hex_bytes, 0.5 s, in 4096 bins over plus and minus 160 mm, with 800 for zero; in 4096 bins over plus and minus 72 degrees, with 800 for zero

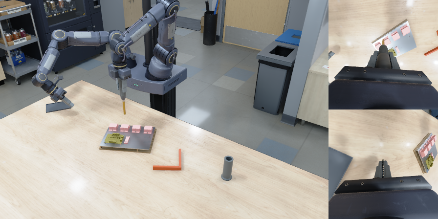R -558 938 1507, 65 76 1, 63 -53 -56, 2. L -227 750 1355, -2 100 -1, 70 1 -71, 31. Base. Camera 1007, -1 54 84, 100 2 0

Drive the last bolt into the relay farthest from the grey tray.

926C1AA61647A32BA9FFC6A024C6CA7FF7FD814FFF800800800
